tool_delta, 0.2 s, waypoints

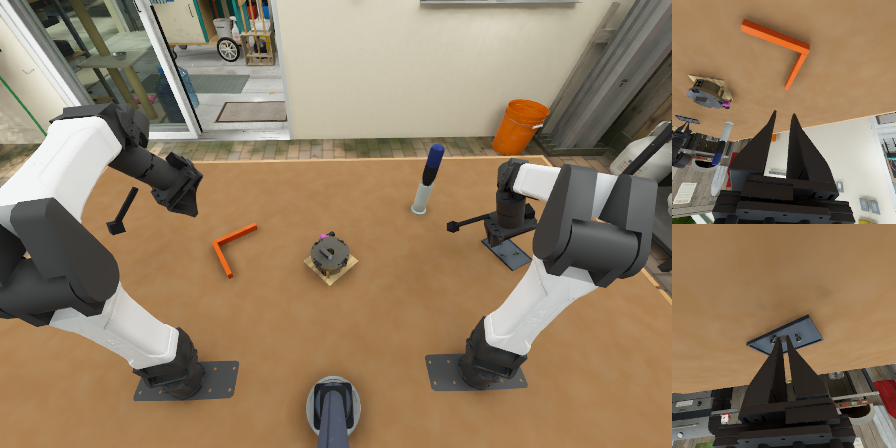R 429 603 459, 43 90 7, -10 -2 99, 8. L -338 459 444, 37 87 33, -65 0 76, 21. Camera 1403, 0 75 66, 100 0 0

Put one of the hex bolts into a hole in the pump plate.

R576509452493515490496 L501500500500500500500
